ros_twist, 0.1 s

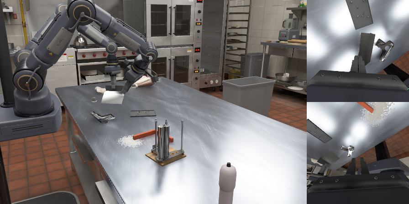R 448 -214 218, -30 50 -81, -75 -65 -13, 14. L 509 145 148, -3 -12 -99, -71 -70 11, 0. Base. Camera 32 -1340 529, 43 86 -30, 89 -45 0

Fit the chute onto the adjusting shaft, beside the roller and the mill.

right_twist: {linear: {x: 0.009, y: 0.069, z: -0.034}, angular: {x: 0.25, y: 0.53, z: -0.40}}
right_gripper: {position: 0.014}
left_twist: {linear: {x: -0.136, y: -0.146, z: 0.072}, angular: {x: 0.26, y: -0.10, z: -0.50}}
left_gripper: {position: 0.000}
cmd_vel: {linear: {x: 0.000, y: 0.000}, angular: {z: 0.00}}
